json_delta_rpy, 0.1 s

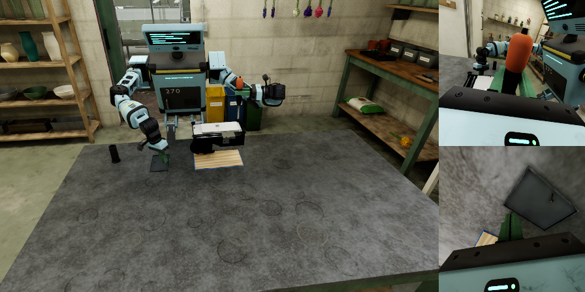R 645 -89 815, 1 24 -97, -69 -70 -18, 2. L 520 305 1123, -16 -99 0, -99 16 -1, 29. Base. Camera 1752 76 1593, -84 9 -54, 11 99 0

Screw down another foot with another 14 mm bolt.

{"right": {"position": {"x": -3.5, "y": 1.1, "z": 7.2}, "rotation": {"roll": 2.7, "pitch": -3.1, "yaw": 5.7}, "grip": 0.00}, "left": {"position": {"x": 2.3, "y": -8.0, "z": 6.2}, "rotation": {"roll": 0.3, "pitch": 0.2, "yaw": 0.5}, "grip": 0.00}}
